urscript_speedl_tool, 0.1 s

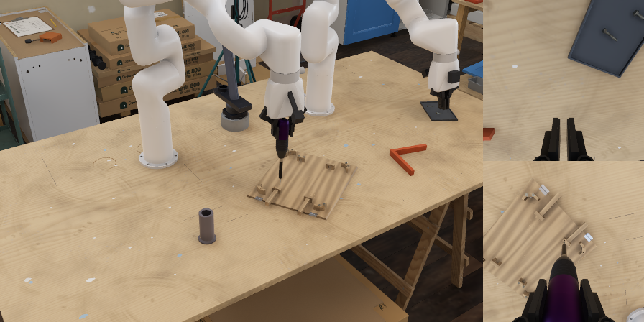R 112 754 1345, 1 100 1, -95 1 -32, 35. L 699 876 1747, 13 98 -13, 92 -7 39, 7. Camera 983, 0 54 84, 100 0 0

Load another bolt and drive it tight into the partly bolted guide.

speedl(in_tool([0.000, 0.000, 0.000, 0.00, 0.00, 0.00]), a=5) # right
rq_move(254) # right
speedl(in_tool([0.028, 0.037, 0.010, -0.04, 0.04, -0.38]), a=5) # left
rq_move(231) # left
